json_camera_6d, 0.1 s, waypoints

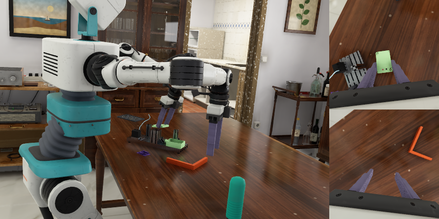R 173 140 1229, -8 97 22, 36 -18 92, 78. L -11 78 1795, -32 85 41, 67 -10 73, 50. Base. Camera 1292, 7 -97 -21
{"right": {"position": [0.173, 0.140, 1.229], "rotation": [-0.931, -0.151, 0.332, 0.356, -0.180, 0.917], "gripper": 0.078}, "left": {"position": [-0.011, 0.078, 1.795], "rotation": [-0.666, -0.516, 0.539, 0.672, -0.101, 0.733], "gripper": 0.050}, "base": [0.000, 0.000, 0.000]}

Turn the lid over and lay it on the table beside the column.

{"right": {"position": [0.173, 0.140, 1.228], "rotation": [-0.934, -0.140, 0.327, 0.349, -0.175, 0.921], "gripper": 0.078}, "left": {"position": [-0.018, 0.118, 1.820], "rotation": [-0.641, -0.599, 0.480, 0.662, -0.115, 0.740], "gripper": 0.040}, "base": [0.000, 0.000, 0.000]}
